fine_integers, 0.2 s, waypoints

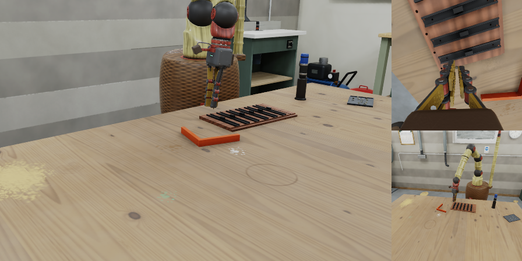R 548 -55 70, 3 -12 -99, 98 21 1, 6. Base. Camera 1772 -334 389, -93 17 -32, 17 98 2
54760,-5507,7008,19125,23651,-1066,595,0,0,0

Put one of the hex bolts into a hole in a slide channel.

53207,-5516,5968,19703,24357,-1,651,0,-2,-1
